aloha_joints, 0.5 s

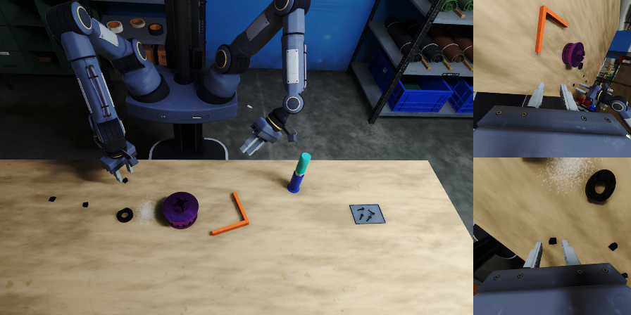R joints -3 41 -2 105 -31 39 -26, 457 -193 48, 0 0 -100, 78 -62 0, 40. L joints 27 20 1 113 38 47 -31, 436 240 159, 30 -64 -71, 30 -64 71, 32. Torso joints 480. Base. Camera 1146 89 987, -63 10 -77, 6 99 8
[0.478, 0.346, 0.018, 1.970, 0.664, 0.820, -0.542, 0.29, -0.046, 0.708, -0.035, 1.837, -0.535, 0.674, -0.446, 0.36, 0.480, 0.000, 0.000, 0.000]

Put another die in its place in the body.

[0.478, 0.346, 0.018, 1.970, 0.664, 0.819, -0.542, 0.29, -0.045, 0.726, -0.042, 1.834, -0.540, 0.658, -0.438, 0.36, 0.480, 0.000, 0.000, 0.000]
